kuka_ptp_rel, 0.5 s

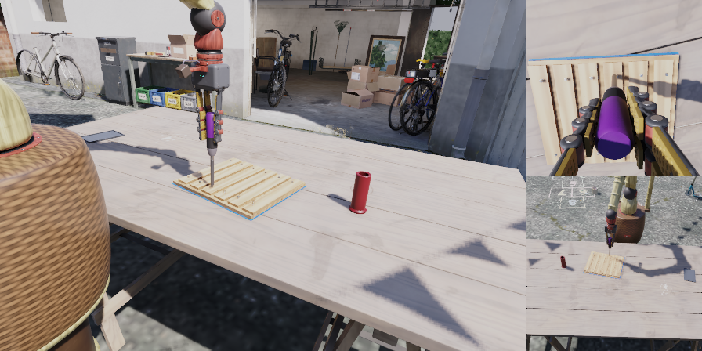R joints 21 5 40 102 0 33 -10, 472 -171 180, 0 0 -100, 19 98 0, 30. Torso joints 260. Base. Camera -214 -667 437, 82 40 -41, 46 -89 4

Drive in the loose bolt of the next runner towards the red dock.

PTP_REL {A1 4.97, A2 0.87, A3 -0.55, A4 -1.18, A5 0.03, A6 0.88, A7 -5.00}
GRIP(0.0)
